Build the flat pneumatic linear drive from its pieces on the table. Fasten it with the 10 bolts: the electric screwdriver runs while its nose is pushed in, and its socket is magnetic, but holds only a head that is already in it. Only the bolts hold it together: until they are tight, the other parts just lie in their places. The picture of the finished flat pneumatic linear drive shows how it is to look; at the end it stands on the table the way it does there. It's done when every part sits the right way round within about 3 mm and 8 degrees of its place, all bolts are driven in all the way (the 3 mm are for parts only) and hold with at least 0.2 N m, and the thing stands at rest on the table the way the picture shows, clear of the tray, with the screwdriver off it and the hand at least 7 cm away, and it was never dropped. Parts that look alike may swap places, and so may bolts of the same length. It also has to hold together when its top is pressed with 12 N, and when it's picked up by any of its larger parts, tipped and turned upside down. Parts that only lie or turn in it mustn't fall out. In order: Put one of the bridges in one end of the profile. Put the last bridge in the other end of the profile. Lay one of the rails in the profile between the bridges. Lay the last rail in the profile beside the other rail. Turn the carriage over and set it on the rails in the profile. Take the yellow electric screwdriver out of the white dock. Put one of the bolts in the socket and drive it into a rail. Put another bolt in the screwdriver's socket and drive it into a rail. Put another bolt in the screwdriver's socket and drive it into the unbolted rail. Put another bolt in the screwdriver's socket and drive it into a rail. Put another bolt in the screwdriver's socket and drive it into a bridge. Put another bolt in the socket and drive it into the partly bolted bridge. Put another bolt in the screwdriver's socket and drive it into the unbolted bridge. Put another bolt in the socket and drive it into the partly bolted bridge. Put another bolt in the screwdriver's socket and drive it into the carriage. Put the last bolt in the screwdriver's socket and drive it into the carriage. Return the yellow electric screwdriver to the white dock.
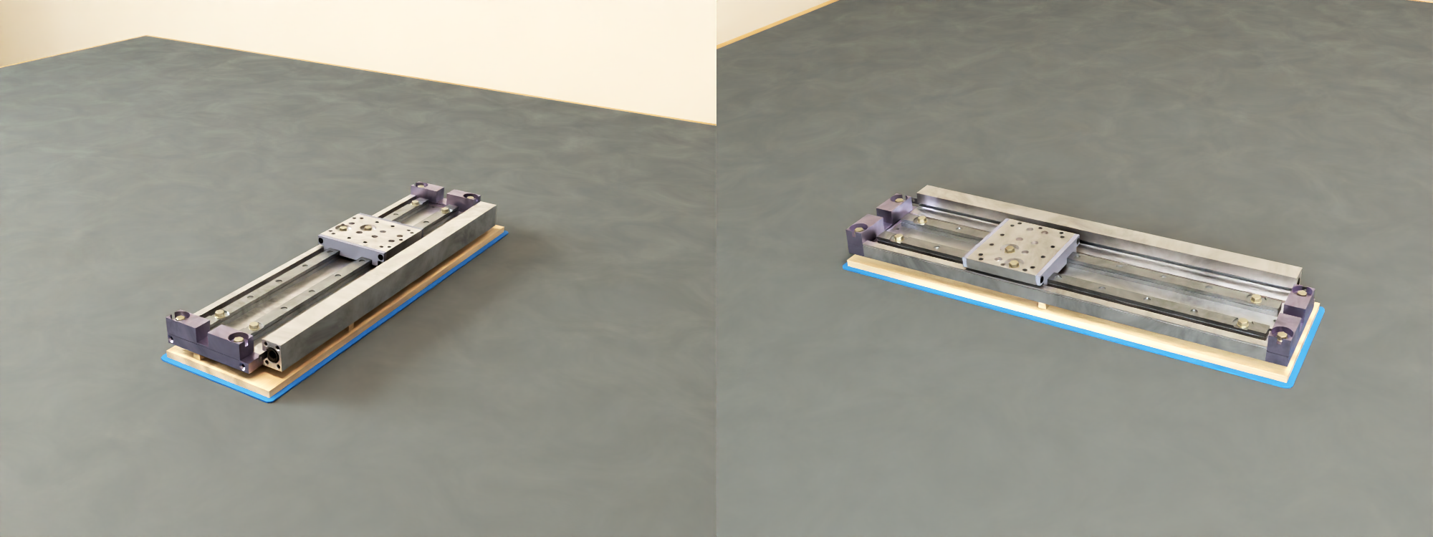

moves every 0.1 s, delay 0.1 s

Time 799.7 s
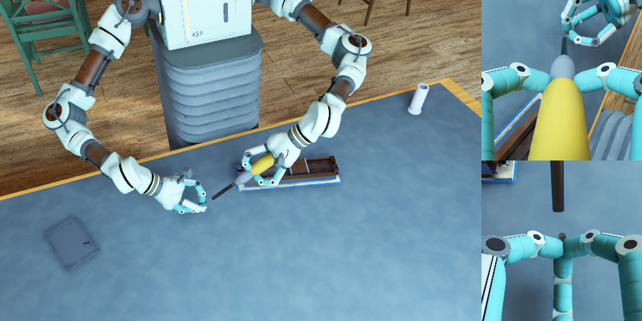C547 R474736431576564508477538410000t500494633i507505633m494505632e377691475 L507707436428569489432427493025t500521632i517491632m483489632e578661508

R510495503 Lt501486490i480513482
R511494503 Lt501486490
R509494503 Lt501486490
R507495503 Lt501486490
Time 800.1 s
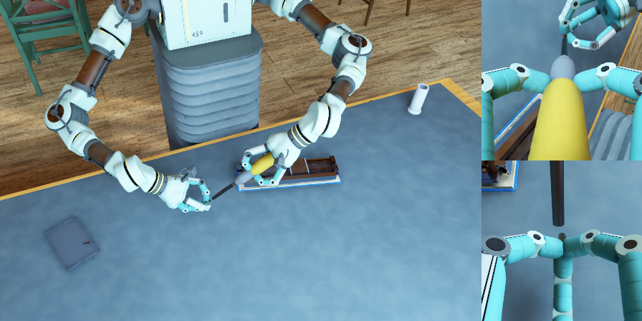C547 R477735432576564508477538410000t500494633i507505633m494505632e379691474 L507707436428569489432427493025t500521632i516490632m482490632e578661508

R504495502 Lt501486490
R503495502 Lt501486490
R502496501 Lt501486490
R502498501i495495495 Lt501486490
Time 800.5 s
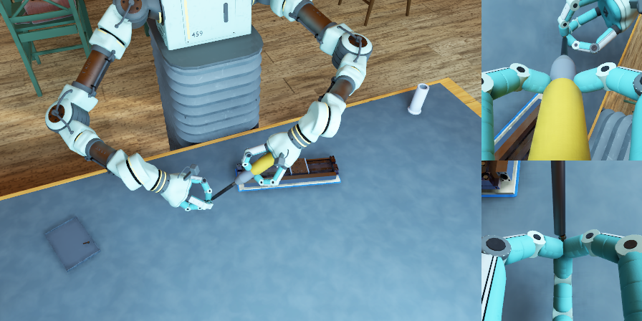C547 R478734432576564508477538410000t500494633i507505633m494505632e380691473 L507707436428569488432427493025t500521632i516490632m482490632e578661508

R502499502 Lt501486490
R502499502 Lt501486490
R502500502 Lt501486490
Lt501486490
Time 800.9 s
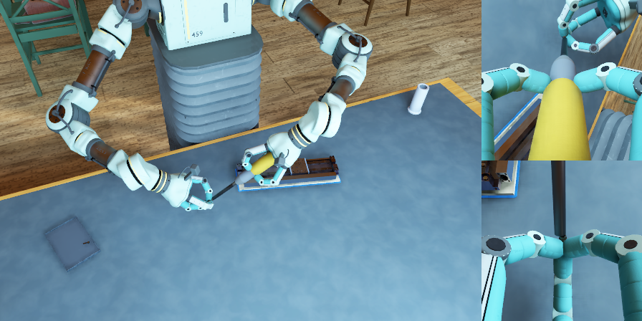C547 R479734432576564508477538410000t500494633i507505633m494505632e380691473 L507707436428569488432427493025t500521632i516490632m482490632e578661508

R502499501499499502500 Lt501486490
R501497501498499507500 Lt501486490
R500496501497499511500 L500498501503497501500t501486490
R500495501496499513500 L500499501508492502500t501486490
